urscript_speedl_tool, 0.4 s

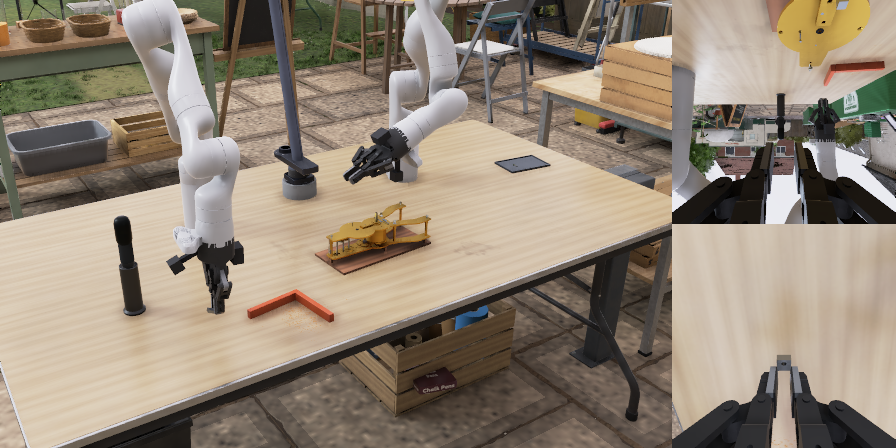R -248 802 1299, -4 100 -2, -43 0 90, 11. L 42 675 1668, -77 42 -48, 53 0 -85, 19. Camera 876, 0 44 90, 100 1 0

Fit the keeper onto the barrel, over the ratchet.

speedl(in_tool([-0.071, 0.044, -0.020, -0.07, 0.33, 0.64]), a=5) # right
rq_move(255) # right
speedl(in_tool([-0.015, -0.004, 0.031, 0.02, -0.16, 0.00]), a=5) # left
rq_move(198) # left
